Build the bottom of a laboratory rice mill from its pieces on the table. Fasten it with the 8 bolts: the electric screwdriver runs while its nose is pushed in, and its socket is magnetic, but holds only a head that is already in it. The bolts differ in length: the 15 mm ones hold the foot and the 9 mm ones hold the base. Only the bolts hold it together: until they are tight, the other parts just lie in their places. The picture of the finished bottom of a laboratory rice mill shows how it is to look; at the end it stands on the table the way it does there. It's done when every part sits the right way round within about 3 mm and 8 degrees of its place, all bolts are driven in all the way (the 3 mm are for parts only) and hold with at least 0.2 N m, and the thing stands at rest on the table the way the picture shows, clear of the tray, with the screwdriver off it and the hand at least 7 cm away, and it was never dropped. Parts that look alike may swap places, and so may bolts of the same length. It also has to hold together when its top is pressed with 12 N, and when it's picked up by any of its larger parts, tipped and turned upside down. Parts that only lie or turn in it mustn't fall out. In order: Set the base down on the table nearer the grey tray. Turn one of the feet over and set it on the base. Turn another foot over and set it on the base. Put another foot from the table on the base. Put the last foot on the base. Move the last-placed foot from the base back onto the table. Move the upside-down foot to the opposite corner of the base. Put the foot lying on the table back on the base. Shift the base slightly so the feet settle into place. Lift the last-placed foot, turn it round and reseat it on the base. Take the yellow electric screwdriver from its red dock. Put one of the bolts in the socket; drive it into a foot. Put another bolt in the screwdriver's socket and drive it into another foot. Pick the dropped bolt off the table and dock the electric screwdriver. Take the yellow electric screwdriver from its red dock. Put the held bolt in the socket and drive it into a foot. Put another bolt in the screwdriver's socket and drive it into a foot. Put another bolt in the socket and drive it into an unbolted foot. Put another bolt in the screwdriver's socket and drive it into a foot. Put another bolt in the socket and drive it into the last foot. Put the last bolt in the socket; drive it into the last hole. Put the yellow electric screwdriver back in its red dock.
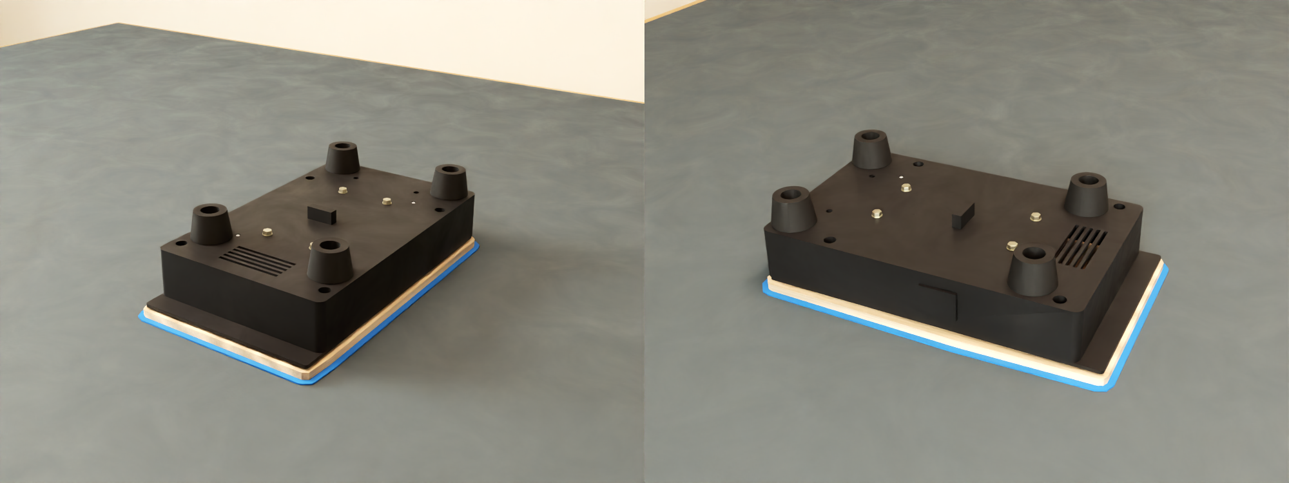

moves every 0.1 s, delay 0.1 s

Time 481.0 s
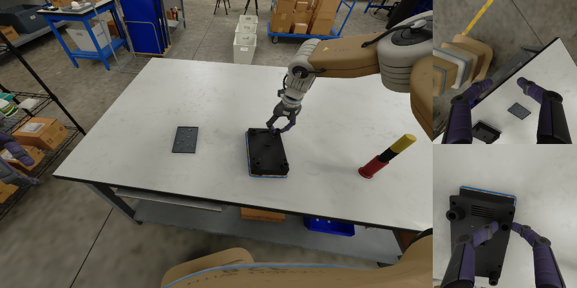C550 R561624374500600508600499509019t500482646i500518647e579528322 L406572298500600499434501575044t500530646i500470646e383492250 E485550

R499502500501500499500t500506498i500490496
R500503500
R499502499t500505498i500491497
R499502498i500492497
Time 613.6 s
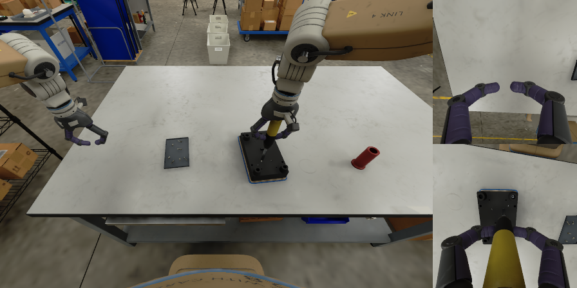C550 R540599340499600500400499492023t500478630i500518630e575510300 L394615350499600499599501511016t500517630i500484630e394525297 E500550

hold
hold
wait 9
R501499498
R502500499
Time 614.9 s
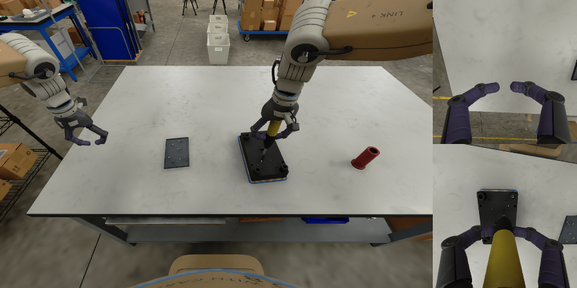C550 R540599340499600500400499492023t500478630i500518630e575510300 L394615350499600499599501511016t500517630i500484630e394525297 E500550

hold
R502499499
R502500498
R502501498
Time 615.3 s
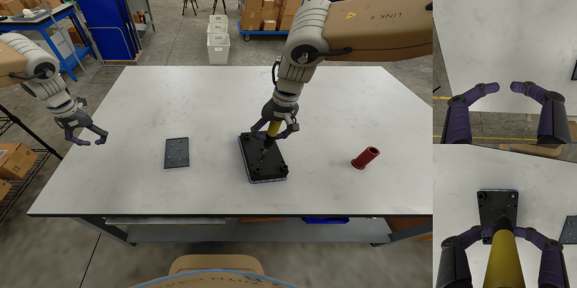C550 R540600341499600500400499492023t500478630i500518630e575511300 L394615350499600499599501511016t500517630i500484630e394525297 E500550

R501502498
R501501499
R501498498
R501498498
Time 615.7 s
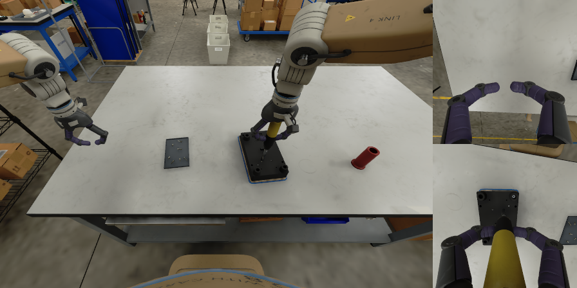C550 R540601341499600500400499492023t500479629i500518630e575511301 L394615350499600499599501511016t500517630i500484630e394525297 E500550

hold
hold
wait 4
R501497499
R501496499
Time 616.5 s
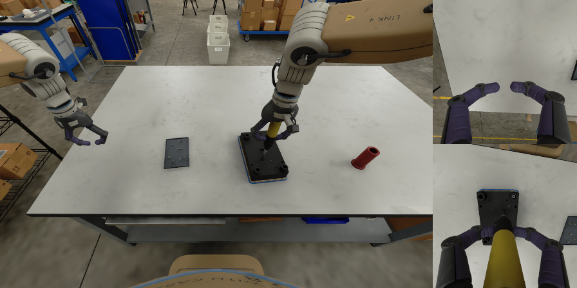C550 R540600341499600500400499492023t500479629i500518631e575511301 L394615350499600499599501511016t500517630i500484630e394525297 E500550

R501496498
hold
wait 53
R501497499
hold
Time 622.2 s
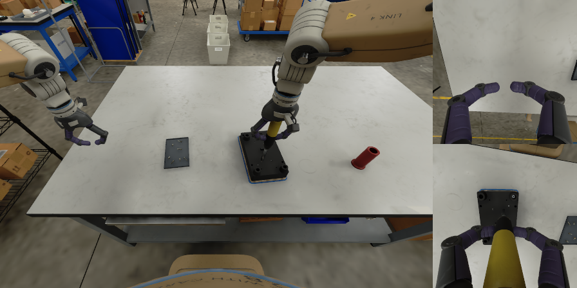C550 R540600341499600500400499492023t500479629i500518631e575511300 L394615350499600499599501511016t500517630i500484630e394525297 E500550

hold
R500498498
R500499498
R501501498
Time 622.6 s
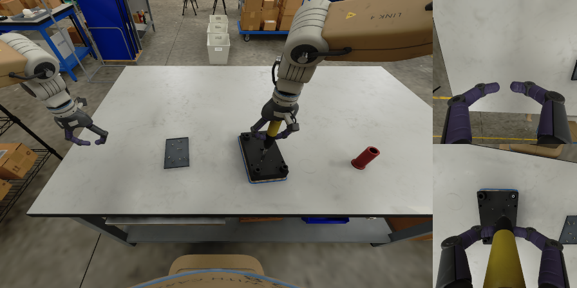C550 R540600341499600500400499492023t500479629i500518631e575511300 L394615350499600499599501511016t500517630i500484630e394525297 E500550

R502502498
R501501498
R501501498
R501501498
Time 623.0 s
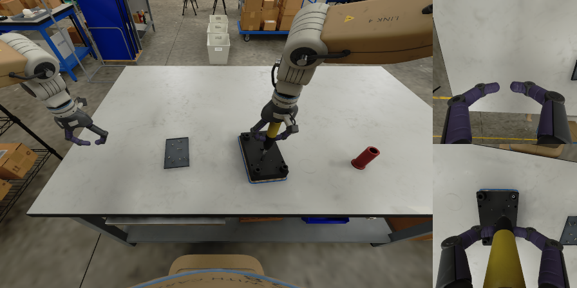C550 R540601341499600500400499492023t500479629i500518631e575512301 L394615350499600499599501511016t500517630i500484630e394525297 E500550

R501501498
R501500499
R501500499
hold
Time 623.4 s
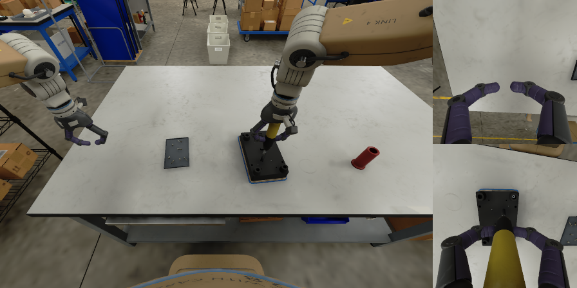C550 R540602341499600500400499492023t500479629i500518630e575512301 L394615350499600499599501511016t500517630i500484630e394525297 E500550

R501498499
R501498498t500519489
hold
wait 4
R501501498
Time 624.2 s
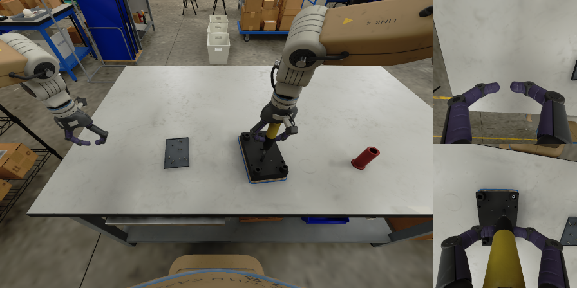C550 R540602341499600500400499492023t500479630i500518631e575512301 L394615350499600499599501511016t500517630i500484630e394525297 E500550

R501504498
R501506498
hold
R502504499
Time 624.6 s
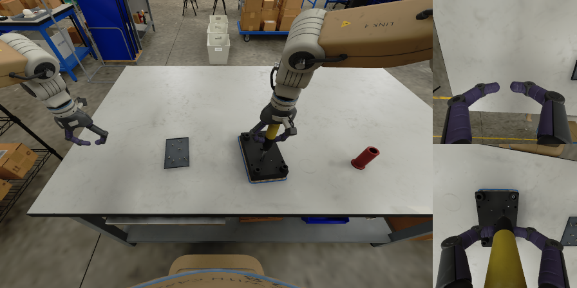C550 R540603341499600500400499492023t500479629i500519630e575513301 L394615350499600499599501511016t500517630i500484630e394525297 E500550

R502505499
hold
R501505497
hold
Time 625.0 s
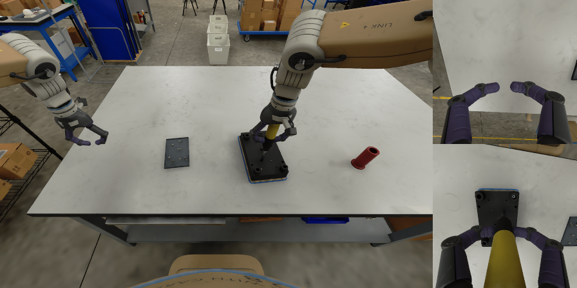C550 R540603341499600500400499492023t500479629i500519630e575513302 L394615350499600499599501511016t500517630i500484630e395525298 E500550

R502505498
R502506498
hold
hold
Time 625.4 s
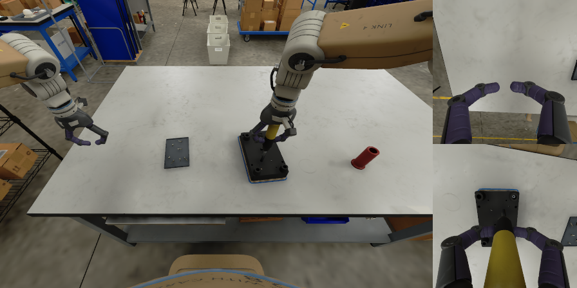C550 R540603341499600500400499492023t500479629i500519630e575513302 L394615350499600499599501511016t500517630i500484630e395525298 E500550

hold
R501506498
hold
R502506498500500500500
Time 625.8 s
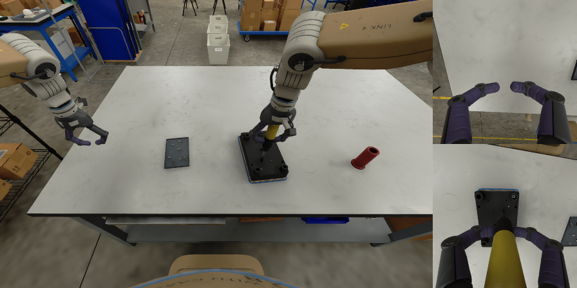C550 R540604341499600500400499492024t500479629i500519630e575514302 L394615350499600499599501511016t500517630i500484630e395525298 E500550

hold
hold
hold
hold
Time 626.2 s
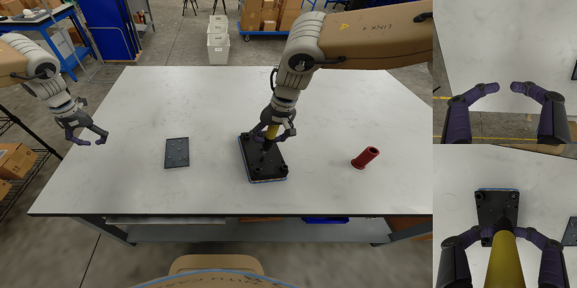C550 R540604341499600500400499492024t500479629i500519630e575514302 L394615350499600499599501511016t500517630i500484630e395525298 E500550

R501506497
hold
hold
hold
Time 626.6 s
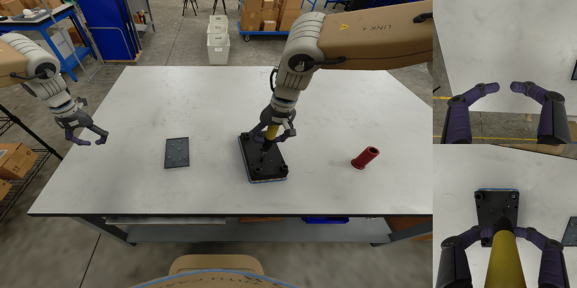C550 R540604341499600500400499492024t500479629i500519630e575514302 L394615350499600499599501511016t500517630i500484630e395525298 E500550

R502506498
hold
hold
hold
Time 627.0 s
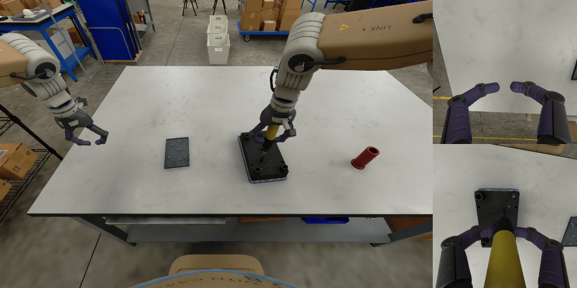C550 R540604341499600500400499492024t500479629i500519630e575514302 L394615350499600499599501511016t500517630i500484630e395525298 E500550

R501506498
hold
hold
hold
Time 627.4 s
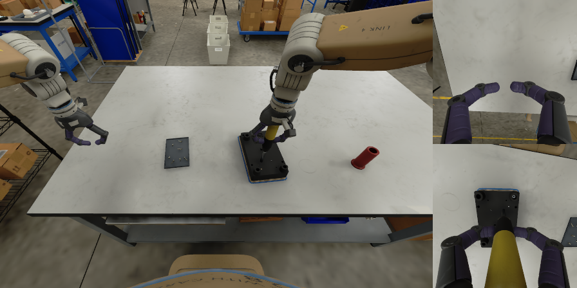C550 R540604341499600500400499492024t500479629i500519630e575514302 L394615350499600499599501511016t500517630i500484630e395525298 E500550

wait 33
Ri500471480
hold
hold
Rt500518490
hold
hold
hold
hold
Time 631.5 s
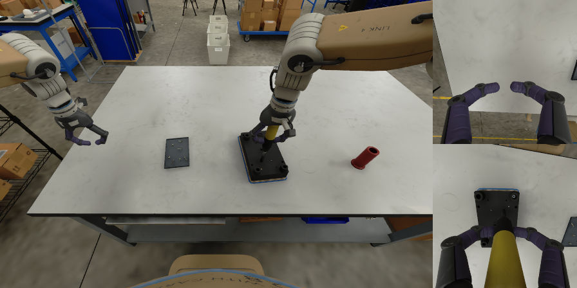C550 R540604341499600500400499492024t500478629i500519630e575514302 L394615350499600499599501511016t500517630i500484630e395525298 E500550

hold
hold
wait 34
R501504498
R501501498
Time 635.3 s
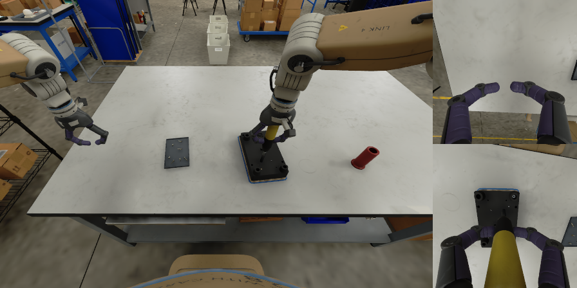C550 R540604341499600500400499492024t500478629i500519630e575514302 L394615350499600499599501511016t500517630i500484630e395525298 E500550

R501498498
R501496498
R501494498501500500500
R501490498t500519490i500471479
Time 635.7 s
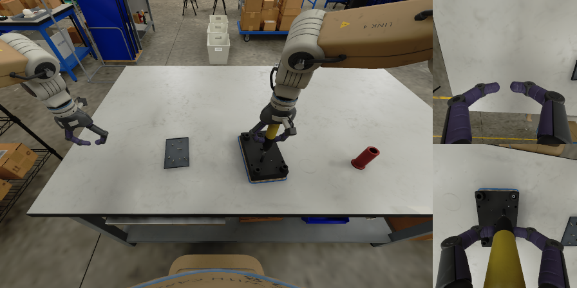C550 R540603341499600500400499492023t500478629i500518630e575513301 L394615350499600499599501511016t500517630i500484630e394525297 E500550

R501483499
R501479498
R500479498
R501481498t500519489
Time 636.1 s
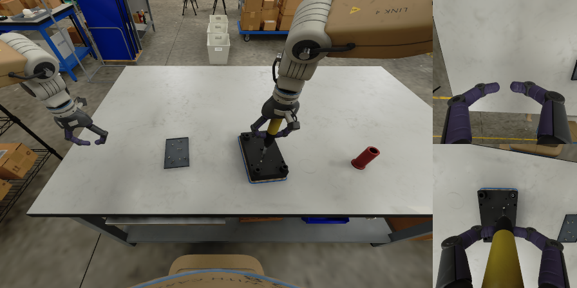C550 R540597341499600501400499492023t500478630i500518630e575510300 L394615350499600499599501511016t500517630i500484630e394525297 E500550

R501486498
R501490499
R501494499
hold
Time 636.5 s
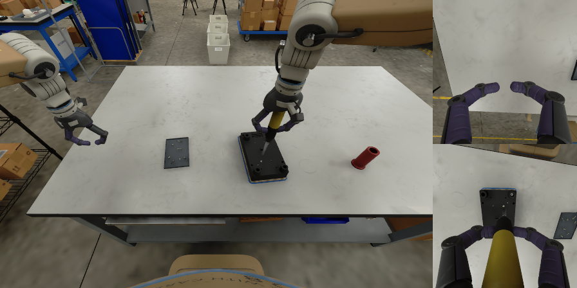C550 R540591341499600501400499492023t500478630i500518630e575507299 L394615350499600499599501511016t500517630i500484630e394525297 E500550

hold
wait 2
B498500492
B494499475
B490499458
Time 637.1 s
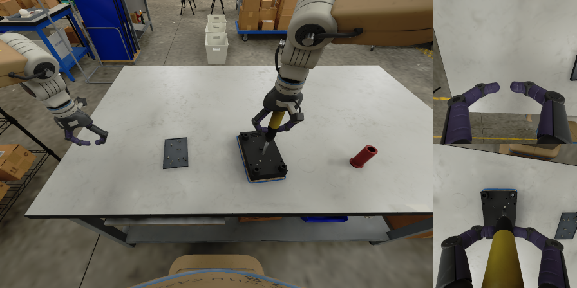C550 R540592341499600501400499492023t500478630i500518630e574507299 L394615349499600499599501511016t500517630i500484630e394525296 E500550

B487499447
R502498497 B487499445
B488499450
B491500464
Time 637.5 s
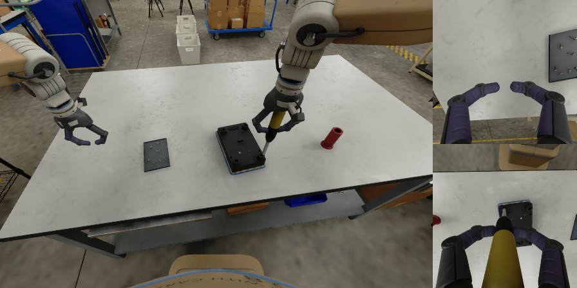C550 R540591341499600501400499492023t500478630i500518630e573507301 L394615350499600499599501511016t500517630i500484630e392525296 E500550

B496500482
Ri500471479 B498499485
B497499472
B495499457
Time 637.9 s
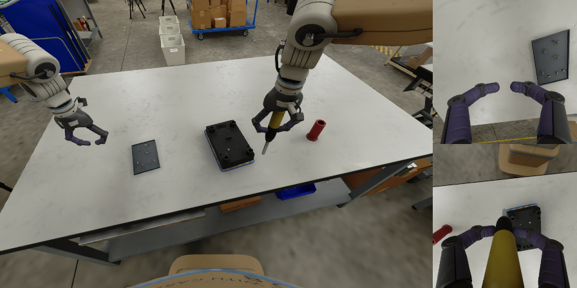C550 R540592341499600501400499492023t500478630i500518630e574507300 L394615350499600499599501511016t500517630i500484630e394525296 E500550

B494498448
B494498447
B495499456
B497499471
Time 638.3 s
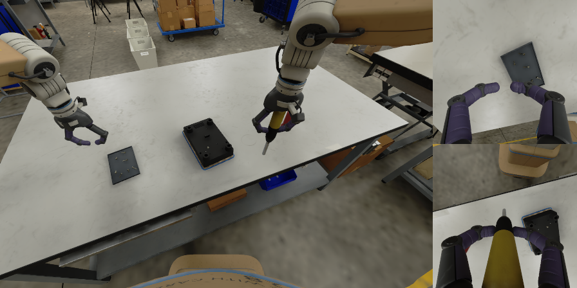C550 R540592341499600501400499492023t500478630i500518630e574507300 L394615350499600499599501511016t500517630i500484630e392525296 E500550

hold
hold
hold
hold
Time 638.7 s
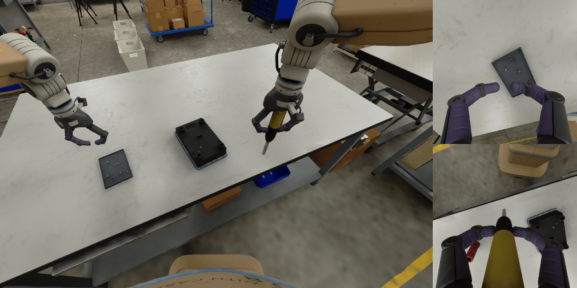C550 R540592341499600501400499492023t500478630i500518630e575507299 L394615350499600499599501511016t500517630i500484630e394525297 E500550

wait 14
Ri500471480
hold
hold
hold
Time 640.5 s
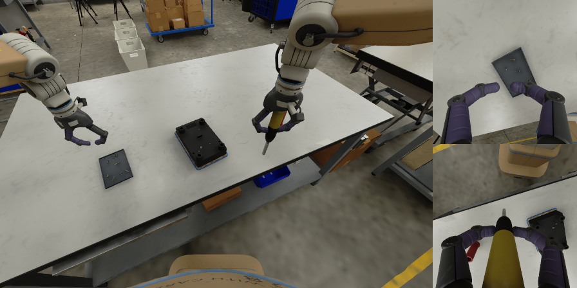C550 R540592341499600501400499492023t500479630i500518630e575507299 L394615350499600499599501511016t500517630i500484630e394525297 E500550

Rt500519488
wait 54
R500497498500501502500 L501502498
R498496498500501505500 L502508498
R496496498500502509500 L502517498
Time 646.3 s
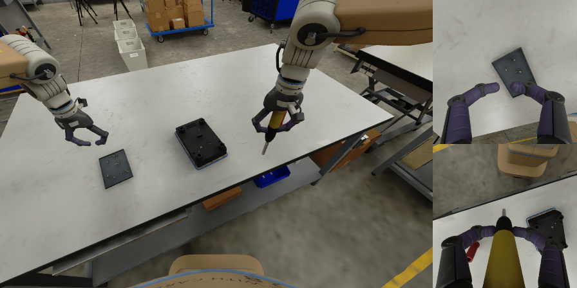C550 R539591341497600501400497493023t500479630i500518630e576507299 L394616350499600499599501511016t500517630i500484630e394525297 E500550

R493495498499504514500 L502524498
R490495497499506519500 L501527497
R488495496500506522500 L501524497501500501500
R487497494500506523500 L501520497
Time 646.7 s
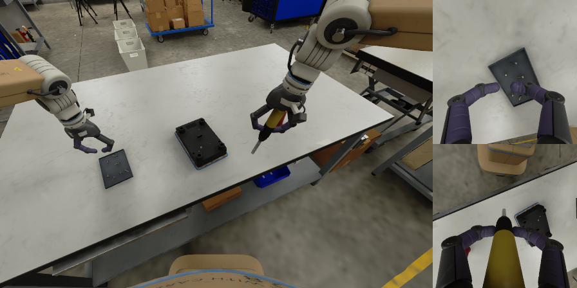C550 R535590340475597501403475500023t500478630i500518630e586510298 L394627349499600499599501511016t500517630i500484630e395532298 E500550

R485498494500507524500 L501517498
R484500493501507524500 L500512498
R484502492502507524500 L500507498
R482504490502507524500 L500503498
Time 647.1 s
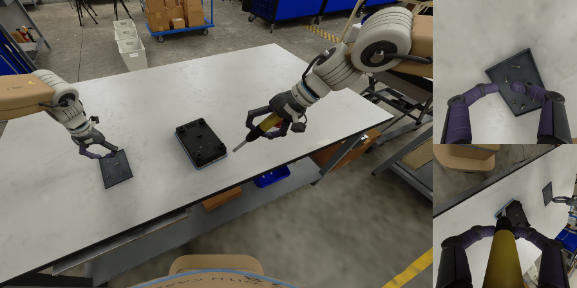C550 R528590339448585506415447507023t500478630i500518630e603521294 L394634349498600499599502511016t500517630i500484630e396537299 E500550

R480506489503506524500e525538486
R477508488504506524500
R475509488505507524500
R473510488505507524500
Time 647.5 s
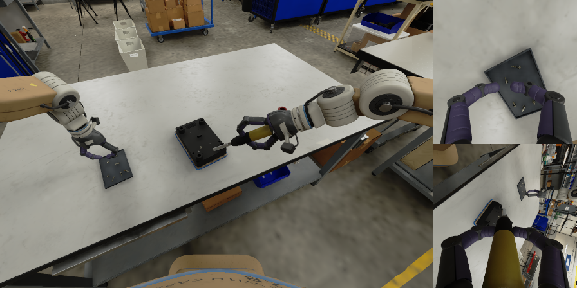C550 R517593335421559517442419511023t500478630i500518630e615537288 L394635349498600500599502511016t500517630i500484630e396538299 E500550

R471511487506507525500
R469512486506507524500
R469512487507507523500e483551491
R469512489507507522500
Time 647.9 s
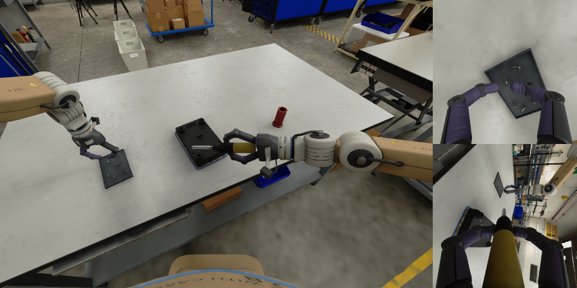C550 R504598330408527529474404509023t500478630i500518630e615558283 L394635349498600500599502511016t500517630i500484630e396538299 E500550

R471511490506506519500
R476509491505505514500 L501499498
R483506494504503509500
R491502496503502505500
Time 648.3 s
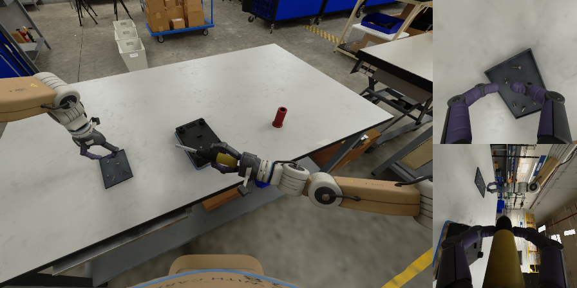C550 R493602328407502537498400502023t500478630i500518630e606577279 L394635349498600500599502511016t500517630i500484630e397538299 E500550

hold
Ri500472481
hold
hold
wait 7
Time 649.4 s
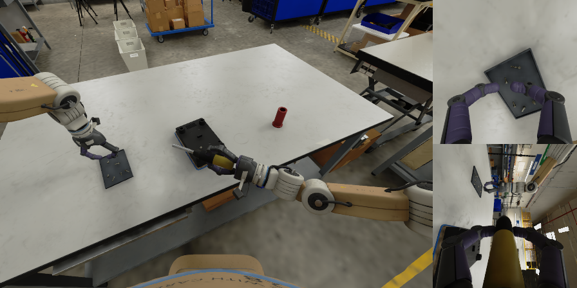C550 R491603327408499538501400500023t500478630i500518630e603580278 L394635349498600500599502511016t500517630i500484630e397538299 E500550

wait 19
L500499498500499500500t500497499i500501499
L500500498500495500500t500495498i500504498
L501502498500491500500t500493497i500509496
Rt500519487 L502504498500488500500t500490495i500516492
L502506498500486500500t500488493i500519489
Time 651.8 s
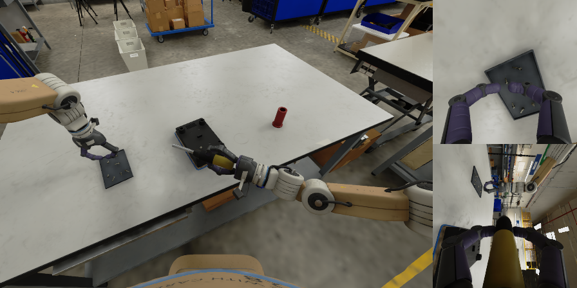C550 R491603327408499538501400500023t500478630i500518630e603580278 L394636349498600499598502518008t500512628i500488629e397539300 E500550

L501506498501488500500t500504503i500495504
Rt500519488 L501505498501492500500
L501503498500496500500
L501501499
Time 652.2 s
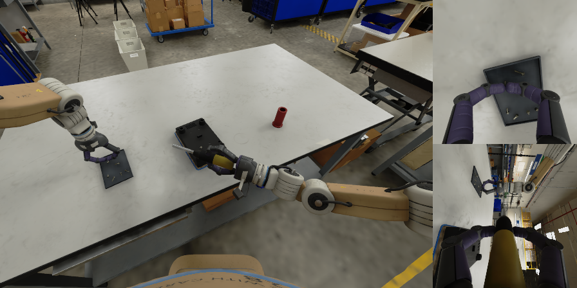C550 R491603327408499538501400500023t500479629i500518630e603580278 L394639349499600500594501534003t500511629i500491629e398542300 E500550

hold
hold
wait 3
L501499498
L501500498
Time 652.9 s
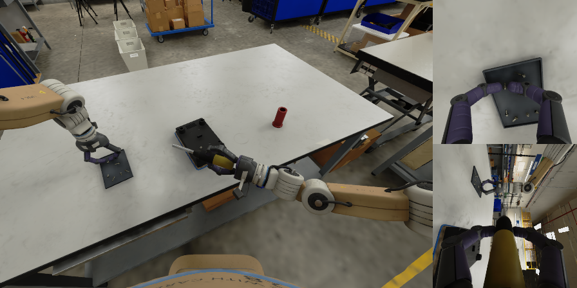C550 R491603327408499538501400500023t500479629i500518630e603580278 L394640350499600499594501535009t500513630i500488630e399543300 E500550

L501501498
L501501498
L500500498
L500500498
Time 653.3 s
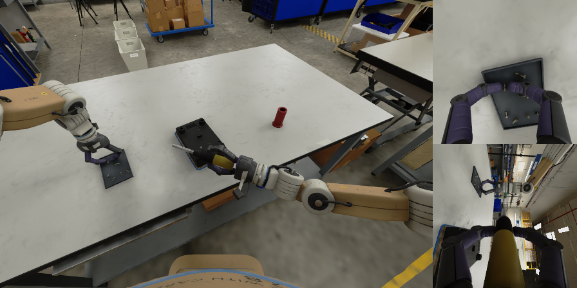C550 R491603327408499538501400500023t500479629i500518630e603580278 L394641350499600499594501535009t500513630i500488630e399544300 E500550

L500501498
Lt500499500
R500499499 Lt500497499i500503499
Lt500496499i500506498
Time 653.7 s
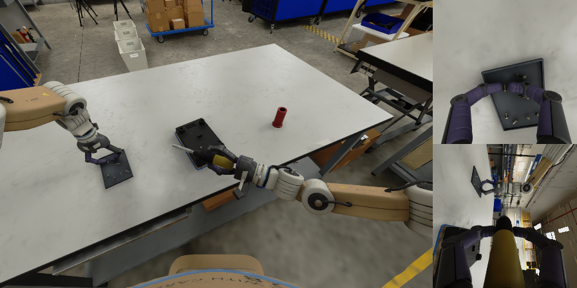C550 R491603327408499539501400500023t500479629i500518630e603580278 L394641350499600499594502535008t500512629i500488630e400545300 E500550

L501501497t500496498i500506497
Lt500497499i500505498
hold
Lt500500501i500501501
